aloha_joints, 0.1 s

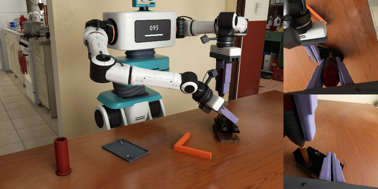R joints 70 25 -86 80 -81 36 -34, 559 71 75, 21 75 -63, 96 -27 0, 2. L joints 93 21 -85 85 -88 97 140, 492 72 180, 1 0 -100, -97 26 -1, 32. Torso joints 319. Base. Camera 1189 -802 480, -78 55 -29, 58 82 0
[1.629, 0.362, -1.478, 1.489, -1.532, 1.689, 2.441, 0.25, 1.214, 0.438, -1.500, 1.394, -1.422, 0.626, -0.596, 0.02, 0.319, 0.000, 0.000, 0.000]

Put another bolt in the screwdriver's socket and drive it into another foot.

[1.627, 0.358, -1.478, 1.473, -1.529, 1.688, 2.429, 0.17, 1.210, 0.429, -1.508, 1.380, -1.426, 0.631, -0.597, 0.05, 0.318, 0.000, 0.000, 0.000]
